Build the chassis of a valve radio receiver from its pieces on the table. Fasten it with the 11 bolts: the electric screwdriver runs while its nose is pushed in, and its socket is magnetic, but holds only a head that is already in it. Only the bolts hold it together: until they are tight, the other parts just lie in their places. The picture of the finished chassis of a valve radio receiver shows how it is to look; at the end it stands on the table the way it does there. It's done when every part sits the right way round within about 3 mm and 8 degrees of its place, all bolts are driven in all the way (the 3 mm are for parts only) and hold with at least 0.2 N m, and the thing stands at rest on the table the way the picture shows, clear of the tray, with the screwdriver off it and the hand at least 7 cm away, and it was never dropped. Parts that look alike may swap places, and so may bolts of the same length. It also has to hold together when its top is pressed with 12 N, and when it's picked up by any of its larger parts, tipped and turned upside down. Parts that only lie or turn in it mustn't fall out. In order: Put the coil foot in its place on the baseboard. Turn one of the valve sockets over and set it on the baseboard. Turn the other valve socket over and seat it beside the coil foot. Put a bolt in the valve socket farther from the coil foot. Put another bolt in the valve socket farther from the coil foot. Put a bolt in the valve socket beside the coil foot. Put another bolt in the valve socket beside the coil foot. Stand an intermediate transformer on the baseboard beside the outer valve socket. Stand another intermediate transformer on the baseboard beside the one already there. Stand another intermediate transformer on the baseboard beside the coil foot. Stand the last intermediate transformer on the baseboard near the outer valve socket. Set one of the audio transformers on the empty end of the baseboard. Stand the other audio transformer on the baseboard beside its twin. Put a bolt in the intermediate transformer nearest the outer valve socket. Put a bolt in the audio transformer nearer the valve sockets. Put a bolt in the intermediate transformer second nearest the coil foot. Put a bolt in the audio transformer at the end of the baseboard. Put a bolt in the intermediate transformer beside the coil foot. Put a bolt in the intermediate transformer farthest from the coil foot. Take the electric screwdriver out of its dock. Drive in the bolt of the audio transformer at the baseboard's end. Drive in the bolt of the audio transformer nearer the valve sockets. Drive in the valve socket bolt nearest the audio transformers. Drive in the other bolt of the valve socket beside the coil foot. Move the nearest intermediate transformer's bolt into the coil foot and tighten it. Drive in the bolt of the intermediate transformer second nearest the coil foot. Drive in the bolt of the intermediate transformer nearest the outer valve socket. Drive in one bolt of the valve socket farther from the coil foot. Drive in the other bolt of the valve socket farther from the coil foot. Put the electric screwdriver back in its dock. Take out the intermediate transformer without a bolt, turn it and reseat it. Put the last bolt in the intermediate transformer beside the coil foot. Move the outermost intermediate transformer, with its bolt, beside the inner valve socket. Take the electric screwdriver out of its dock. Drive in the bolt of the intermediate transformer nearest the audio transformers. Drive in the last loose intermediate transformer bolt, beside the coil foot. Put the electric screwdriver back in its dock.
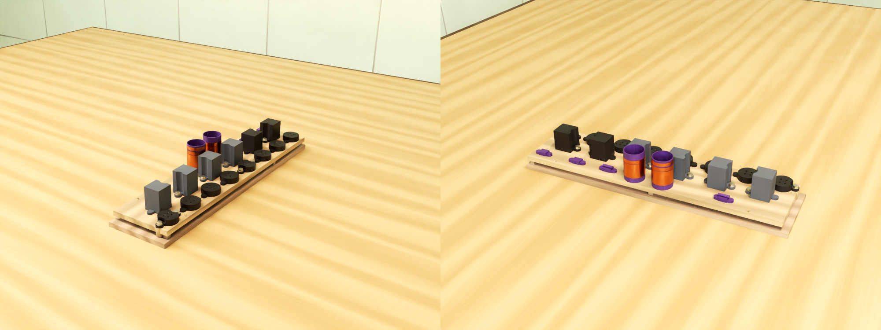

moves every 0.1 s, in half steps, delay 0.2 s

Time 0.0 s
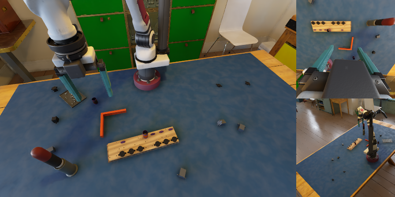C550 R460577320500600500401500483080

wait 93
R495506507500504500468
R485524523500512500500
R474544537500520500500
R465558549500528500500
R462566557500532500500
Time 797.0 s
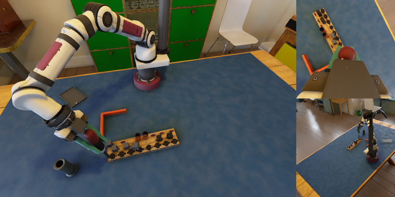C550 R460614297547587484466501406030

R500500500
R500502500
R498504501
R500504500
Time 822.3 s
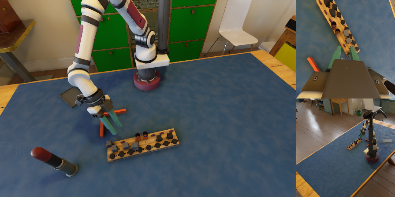C550 R469627317534590472466484407028

R541540471498478504500
R523536481498490501500
R510522490
R502508496
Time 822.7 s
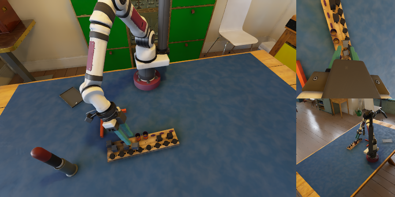C550 R480635310536591479488482402028

hold
hold
hold
hold
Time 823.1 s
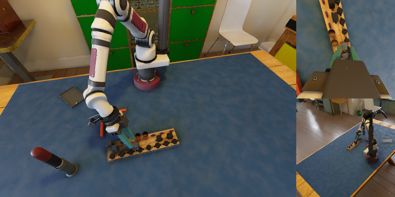C550 R481638309536591479489482402028

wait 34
R500504500504498505500
R500510500507496512500
R499512498508494516500
R499512498507494515500
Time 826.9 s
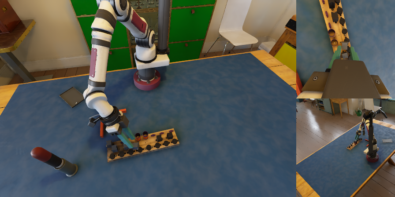C550 R481638309534592481491483402028

R500510500507496512500
R502510499505498509500
R502512499
R502512499
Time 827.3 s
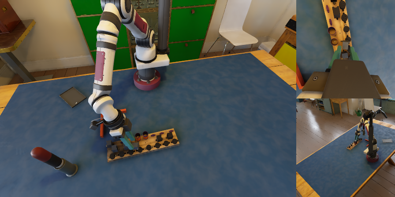C550 R481640309526596487495488401028

R503512500
R504510499
R503510497
R503510497
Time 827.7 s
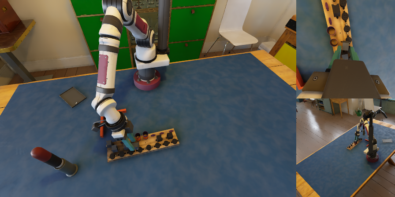C550 R482643309524596488496489401028

R502510499
R500508500
R500502500
hold
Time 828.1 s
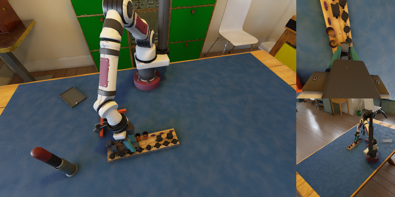C550 R482645308524596488496488401028

R500500500500500500472
R500500500
hold
hold
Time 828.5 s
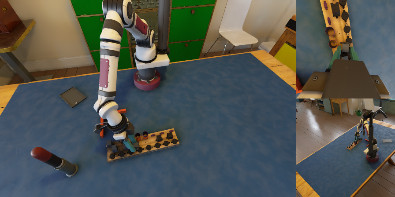C550 R482646308524596488496488401028

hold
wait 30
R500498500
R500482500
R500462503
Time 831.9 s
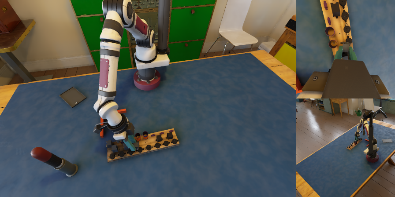C550 R482646308524596488496488401019

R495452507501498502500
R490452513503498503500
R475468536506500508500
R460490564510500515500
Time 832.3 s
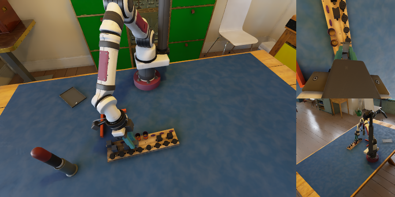C550 R482637309524596488497488401019

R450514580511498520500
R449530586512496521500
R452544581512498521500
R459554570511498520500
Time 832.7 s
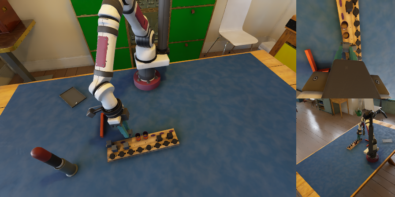C550 R474636321515599492498492400019

R473552549509498514500
R486542527
R495532512503500503500
R498522504
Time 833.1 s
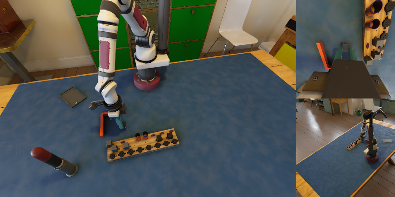C550 R466646335503600499500499400019

R500512500
hold
hold
hold
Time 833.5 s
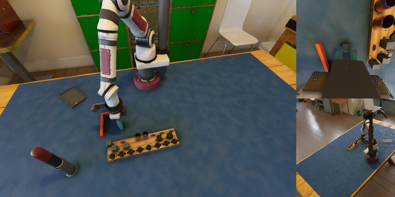C550 R465651337501600500500500400019

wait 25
R500502500500500500524
hold
hold
hold
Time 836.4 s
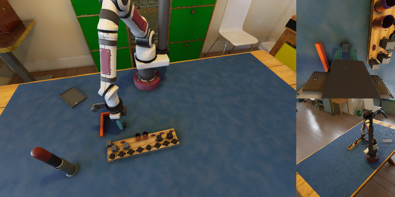C550 R465651337501600500500500400029

R500498500
R500482500
R497466500500500497500
R497460500501500489500
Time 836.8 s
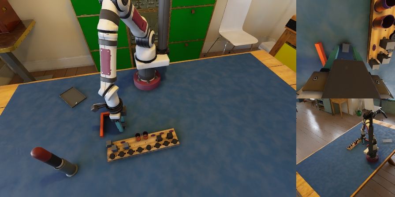C550 R465651337501600500500500400043

R500462500501500479490
R502470499500500472500
R502480499500500466500
R500490500500500466500
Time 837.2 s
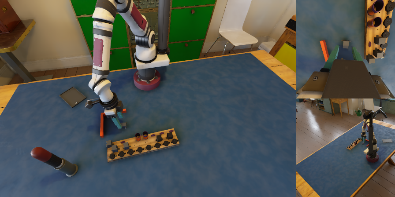C550 R465642337512599500500500400043

R500496500500500466500
R500504500500500466500
R500514500500500469500
R500526500499502477500
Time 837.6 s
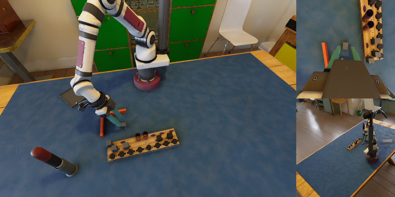C550 R465640337537593501500501400033

R503532500500502487500
R503522500
R500508500
hold
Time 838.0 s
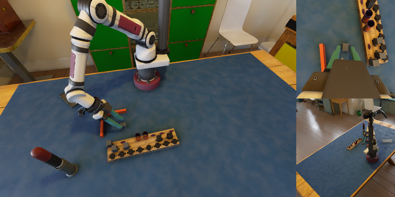C550 R465645337550586500500501400033

hold
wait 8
R503508500
R506518501
R508524501
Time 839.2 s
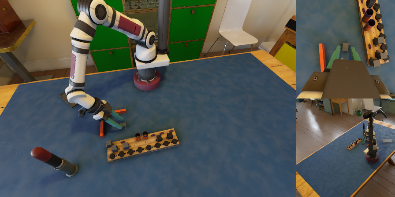C550 R465646337550587500499501400033

R508524501
R504516499
hold
hold
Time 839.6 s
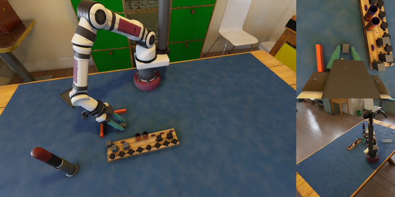C550 R467651337550587500499501400033

R500500500500500500467
hold
hold
hold
hold
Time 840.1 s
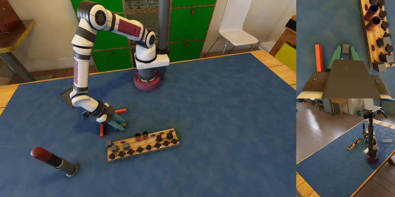C550 R467651337550587500499501400021

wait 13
R502488499502504499500
R503476497504512499500
R504476499509520498500
R507486502513528494500
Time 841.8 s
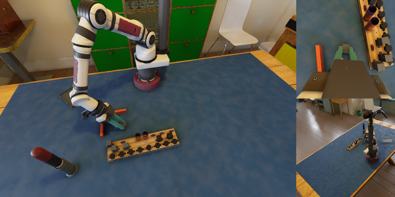C550 R467649336550586500497502400019

R508492504518530493500
R508496504518530493500
R510496502518532493500
R510496502518532493500
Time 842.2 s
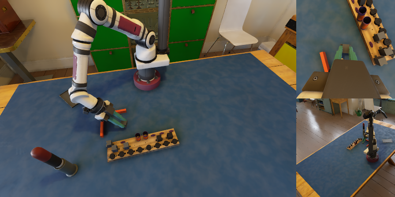C550 R469646337553585498477512403019

R508496504518532493500
R508498504518530493500
R508498504518530493500
R510498502519530492500
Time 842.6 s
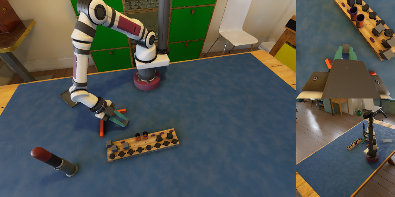C550 R471646337556582496456526414019

R510498502519530492500
R508498504519530492500
R508498504521530493500
R507500502521530493500
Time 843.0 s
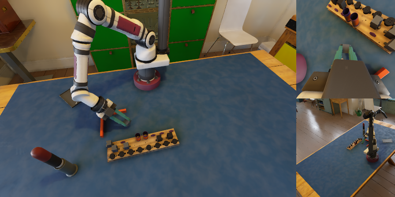C550 R473645338560579494438542433019

R507500502519530492500
R507500502521528491500
R508500501521528491500
R510498502521528491500
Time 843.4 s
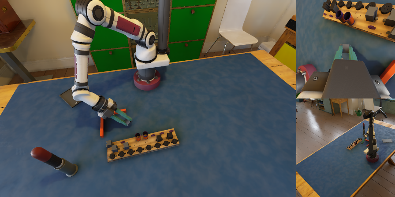C550 R474645338563577492429553453019

R508498504521530491500
R507500502522528492500
R507500502522528492500
R507498502521528491500
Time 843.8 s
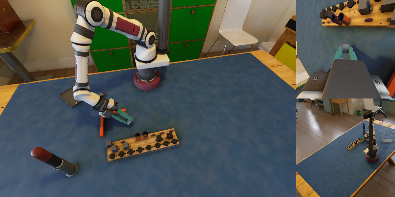C550 R476645339567574490426564482019

R507498502521528491500
R507498502522528489500
R507500502522526489500
R507500502522526489500
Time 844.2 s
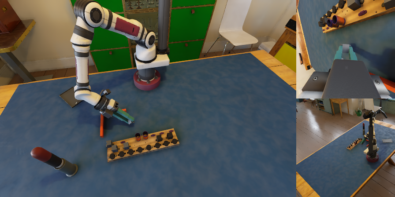C550 R478645339569571488429570508019

R506500501524526491500
R506500501524526491500
R507500499522526489500
R508500501522526489500
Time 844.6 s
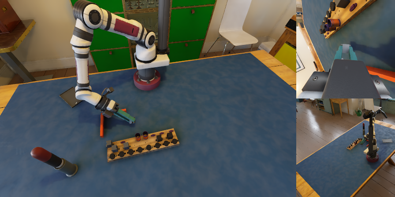C550 R479645339572568486437572531019

R507500502524526488500
R506500501524526488500
R506500501524526488500
R506500501524526488500
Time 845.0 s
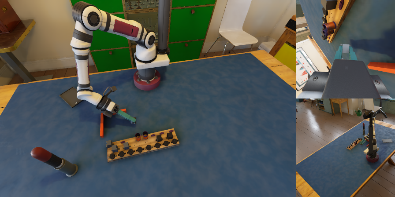C550 R480645339574565484452569554019

R506500501524524488500
R507500502524524488500
R507500502524524488500
R506500501524524488500
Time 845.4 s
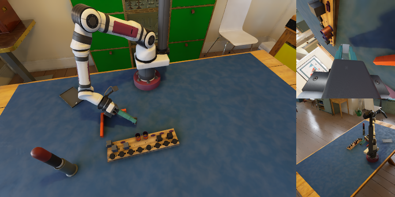C550 R482645339577561481470561574019

R504500499524524488500
R504502499525524487500
R504502499525524487500
R504502499525522487500
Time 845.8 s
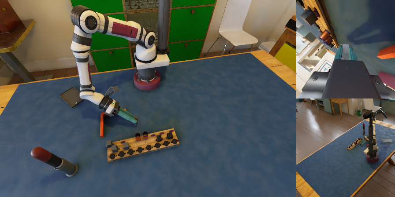C550 R483645339578558478490547587019

R506502501525522487500
R506502501525524487500
R504504499525524487500
R504504499525522487500
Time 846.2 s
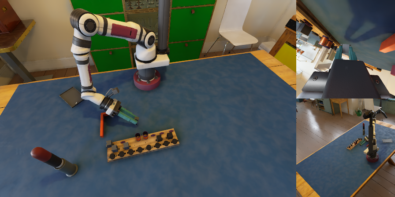C550 R484646339580555475510530595019

R504504499525520487500
R504506502523520487500
R503508500518516490500
R502510499512510493500
